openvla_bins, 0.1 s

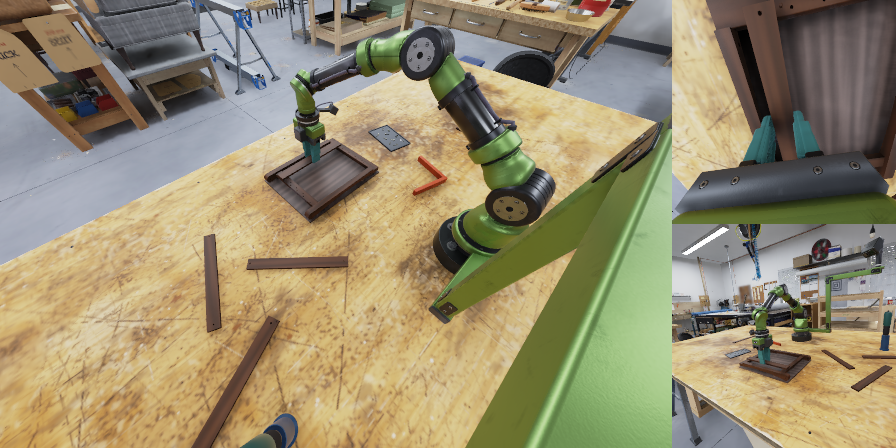R -80 -232 758, 1 57 82, 69 59 -42, 28. Camera 536, 0 -57 -82

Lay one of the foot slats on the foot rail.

129 128 130 126 128 128 64
